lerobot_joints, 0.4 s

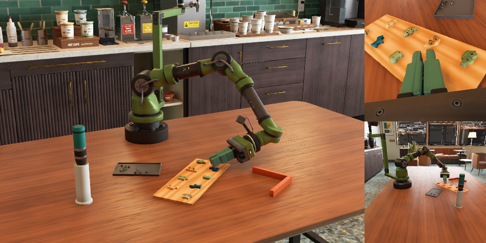R joints -5 69 -31 76 -60 106 -78, 334 -246 38, -75 -58 -31, -61 79 0, 6. Camera 664 -1599 605, -29 91 -30, 95 31 0
{"j1.pos": -5.2, "j2.pos": 69.0, "j3.pos": -30.8, "j4.pos": 75.7, "j5.pos": -59.6, "j6.pos": 105.9, "j7.pos": -78.5, "grip.pos": 6}

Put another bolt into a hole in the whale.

{"j1.pos": -5.0, "j2.pos": 69.5, "j3.pos": -30.6, "j4.pos": 75.4, "j5.pos": -59.3, "j6.pos": 105.7, "j7.pos": -78.0, "grip.pos": 0}
